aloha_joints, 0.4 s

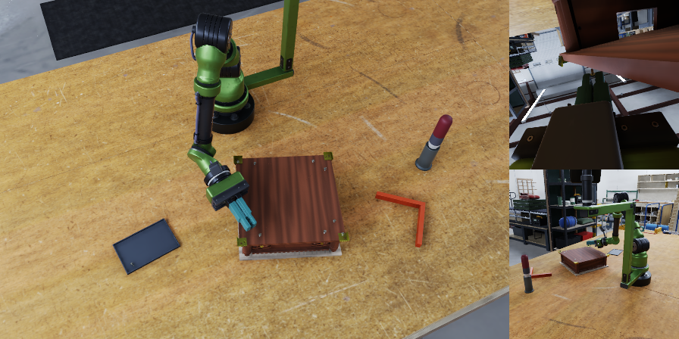R joints 25 33 -10 133 109 85 -9, 453 -125 127, 96 17 -20, -17 98 2, 6. Camera 943 -341 1097, -53 24 -81, 41 91 1
[0.428, 0.568, -0.178, 2.329, 1.902, 1.491, -0.158, 0.06]

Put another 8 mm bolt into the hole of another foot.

[0.433, 0.574, -0.180, 2.315, 1.893, 1.488, -0.148, 0.00]
